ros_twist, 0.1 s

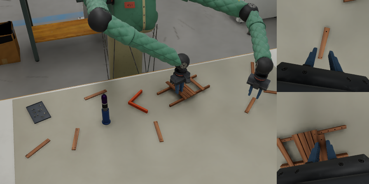R 704 102 62, 4 1 -100, 30 -95 0, 20. L 878 486 80, 1 -3 -100, 78 63 -1, 36. Base. Camera 1989 -551 1357, -70 22 -68, 29 96 1

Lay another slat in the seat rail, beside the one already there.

right_twist: {linear: {x: 0.000, y: 0.000, z: 0.000}, angular: {x: 0.00, y: 0.00, z: 0.00}}
right_gripper: {position: 0.016}
left_twist: {linear: {x: 0.001, y: -0.003, z: -0.066}, angular: {x: 0.00, y: 0.00, z: 0.00}}
left_gripper: {position: 0.036}
cmd_vel: {linear: {x: 0.000, y: 0.000}, angular: {z: 0.00}}
